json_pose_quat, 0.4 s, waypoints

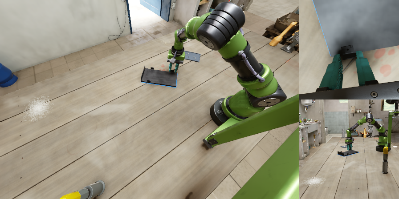R 406 36 25, -1 1 -100, 71 71 0, 28. Camera 37 463 531, 43 -28 -85, -55 -84 0
{"arm": {"position": [0.406, 0.036, 0.025], "rotation": [0.006, -0.383, -0.924, -0.002], "gripper": 0.028}}

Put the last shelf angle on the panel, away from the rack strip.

{"arm": {"position": [0.406, 0.035, 0.044], "rotation": [0.006, -0.385, -0.923, -0.002]}}
